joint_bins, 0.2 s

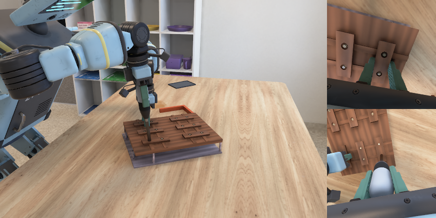R joints 133 27 -85 87 -82 93 -151, 565 -106 976, 8 9 -99, 54 -84 -4, 36. L joints 126 18 -99 92 -87 82 -76, 517 46 829, 0 0 -100, -52 85 0, 29. Torso joints 329. Base. Camera 837 -895 1286, -24 90 -38, 97 25 -1

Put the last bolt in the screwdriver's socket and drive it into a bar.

128 128 128 127 128 128 127 0 128 128 128 128 128 128 128 0 128 128 128 128
